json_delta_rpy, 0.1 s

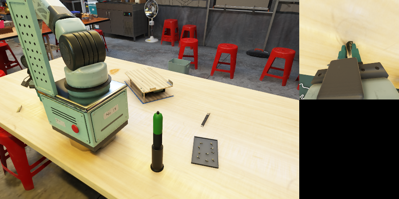R 62 441 18, 1 0 -100, 50 -87 0, 19. Camera -430 -567 579, 72 46 -51, 54 -84 -1

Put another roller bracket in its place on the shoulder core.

{"arm": {"position": {"x": 0.1, "y": -0.9, "z": -0.2}}}
